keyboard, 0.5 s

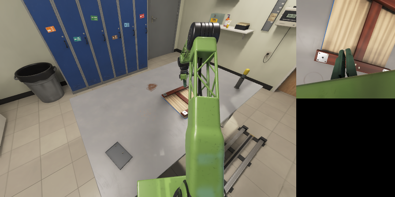R 352 677 908, 18 94 -30, -45 -20 -87, 6. Base. Head -5 42. Camera 748, 0 67 74, 100 0 0

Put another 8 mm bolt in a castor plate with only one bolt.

> d31 f18 w70 i10 e28 l3 x6
